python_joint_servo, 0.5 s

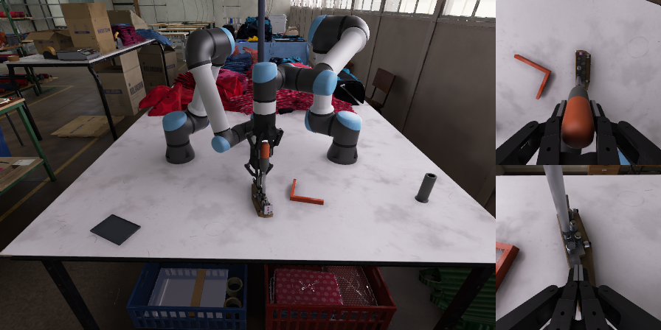R joints 55 26 134 188 125 -133, 348 -10 51, 69 0 -73, -1 -100 0, 0. L joints 35 8 98 107 91 50, 427 9 233, 2 2 -100, 26 -97 -1, 35. Camera 1267 -17 686, -85 -3 -52, -3 100 -1
right.servo_j([0.964, 0.447, 2.340, 3.277, 2.174, -2.324])
right.gripper.move(0.000)
left.servo_j([0.608, 0.139, 1.718, 1.859, 1.596, 0.873])
left.gripper.move(0.035)

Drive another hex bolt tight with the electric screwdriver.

right.servo_j([0.961, 0.457, 2.340, 3.281, 2.167, -2.327])
left.servo_j([0.607, 0.146, 1.733, 1.881, 1.595, 0.872])
left.gripper.move(0.026)
